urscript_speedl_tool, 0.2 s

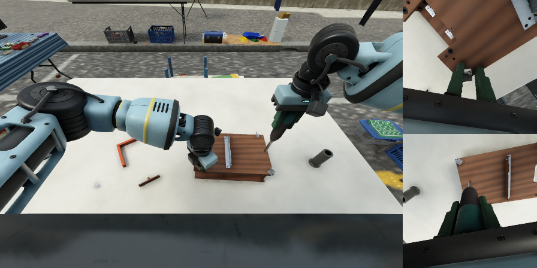R 243 321 290, 1 100 -1, -100 1 0, 32. L 0 514 250, -1 100 0, 60 1 -80, 20. Base. Camera 611, 0 78 62, 100 0 0

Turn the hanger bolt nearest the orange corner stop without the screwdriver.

speedl(in_tool([0.000, 0.000, 0.000, 0.00, 0.00, 0.00]), a=5) # right
rq_move(255) # right
speedl(in_tool([0.003, 0.000, 0.000, 0.00, 0.00, -0.06]), a=5) # left
rq_move(212) # left
set_base([0.000, 0.000, 0.00])
